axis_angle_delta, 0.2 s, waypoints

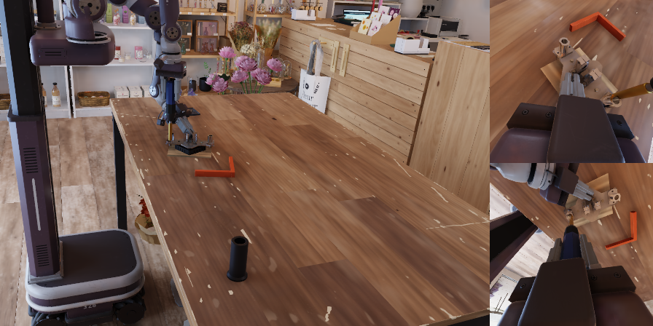R 324 -156 970, 1 2 -100, 87 -49 -1, 34. L 406 -126 812, 38 -73 -57, -89 -46 0, 4. Base. Camera -26 -1707 1426, 35 84 -40, 93 -36 7

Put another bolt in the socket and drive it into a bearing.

right position: 0.0 0.1 -0.4; rotation: -0.39 -0.92 0.02 0.3; gripper: 2.4
left position: -0.1 0.0 -0.4; rotation: 0.81 0.58 0.00 0.6; gripper: 0.7
base: 0.0 0.0 0.0
